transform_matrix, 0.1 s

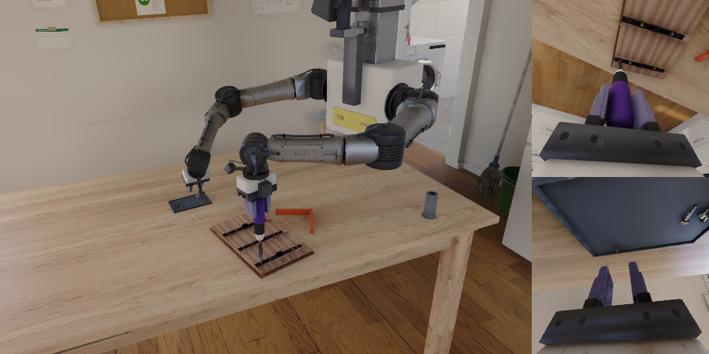R 590 -356 46, -7 -57 -82, 99 -12 0, 28. L 655 186 203, 1 -1 -100, -100 -2 -1, 34. Base. Camera 1193 999 763, -52 -74 -43, -81 59 -4
right matrix: 0.102 0.992 -0.068 0.590 0.815 -0.123 -0.566 -0.356 -0.570 0.002 -0.821 0.046; gripper: 0.028
left matrix: 0.018 -1.000 0.006 0.655 -1.000 -0.018 -0.005 0.186 0.005 -0.006 -1.000 0.203; gripper: 0.034
base: 0.000 0.000 0.000

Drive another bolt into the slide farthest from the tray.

left matrix: 0.019 -1.000 0.007 0.655 -1.000 -0.019 -0.006 0.186 0.007 -0.007 -1.000 0.201; gripper: 0.001
